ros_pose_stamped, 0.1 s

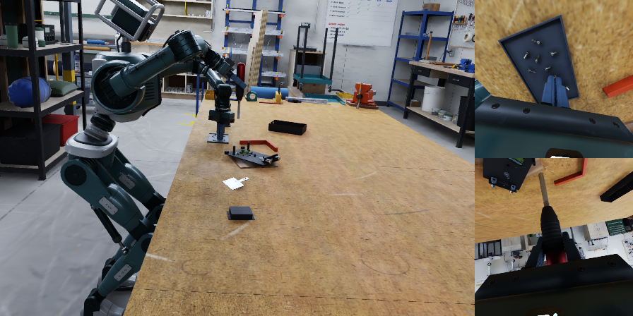R 486 -18 287, 79 14 -60, -17 98 0, 34. L 408 185 15, -2 -3 -100, 85 -52 0, 2. Base. Camera 434 -1713 511, 3 95 -30, 100 -1 6
right_pose: {position: {x: 0.4865, y: -0.0184, z: 0.2867}, orientation: {x: -0.078, y: 0.892, z: 0.039, w: 0.444}}
right_gripper: {position: 0.0336}
left_pose: {position: {x: 0.4084, y: 0.1851, z: 0.0154}, orientation: {x: 0.871, y: 0.490, z: -0.016, w: 0.010}}
left_gripper: {position: 0.0017}
base: {forward: 0.0000, left: 0.0000, turn_left: 0.000}

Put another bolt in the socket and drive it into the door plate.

right_pose: {position: {x: 0.4861, y: -0.0185, z: 0.2877}, orientation: {x: -0.078, y: 0.891, z: 0.039, w: 0.445}}
right_gripper: {position: 0.0001}
left_pose: {position: {x: 0.4076, y: 0.1845, z: 0.0224}, orientation: {x: 0.873, y: 0.487, z: -0.016, w: 0.010}}
left_gripper: {position: 0.0000}
